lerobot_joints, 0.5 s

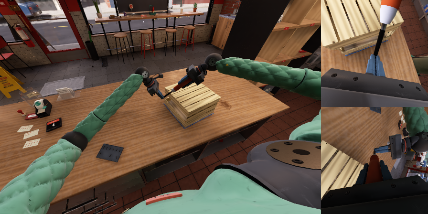R joints 46 83 -50 122 -72 51 -127, 648 -377 1095, 30 64 -71, 30 64 70, 31. L joints 53 6 -58 89 76 -87 134, 699 -266 986, -25 -52 -82, -90 43 0, 2. Torso joints 762. Base. Head -21 46. Camera 138 -37 1522, 64 -25 -73, -36 -93 0
{"right_j1.pos": 46.0, "right_j2.pos": 82.9, "right_j3.pos": -50.3, "right_j4.pos": 121.9, "right_j5.pos": -71.9, "right_j6.pos": 50.6, "right_j7.pos": -126.8, "right_grip.pos": 28, "left_j1.pos": 53.4, "left_j2.pos": 5.9, "left_j3.pos": -58.3, "left_j4.pos": 89.3, "left_j5.pos": 76.1, "left_j6.pos": -87.1, "left_j7.pos": 133.9, "left_grip.pos": 2, "t1.pos": 762.2, "forward.pos": 0.0, "left.pos": 0.0, "turn_left.pos": 0.0, "pan.pos": -21.2, "tilt.pos": 45.9}

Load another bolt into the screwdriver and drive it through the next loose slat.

{"right_j1.pos": 45.8, "right_j2.pos": 82.8, "right_j3.pos": -50.3, "right_j4.pos": 121.9, "right_j5.pos": -71.5, "right_j6.pos": 49.9, "right_j7.pos": -127.1, "right_grip.pos": 19, "left_j1.pos": 53.2, "left_j2.pos": 6.2, "left_j3.pos": -58.1, "left_j4.pos": 89.3, "left_j5.pos": 76.3, "left_j6.pos": -86.8, "left_j7.pos": 133.3, "left_grip.pos": 0, "t1.pos": 762.3, "forward.pos": 0.0, "left.pos": 0.0, "turn_left.pos": 0.0, "pan.pos": -21.2, "tilt.pos": 45.9}
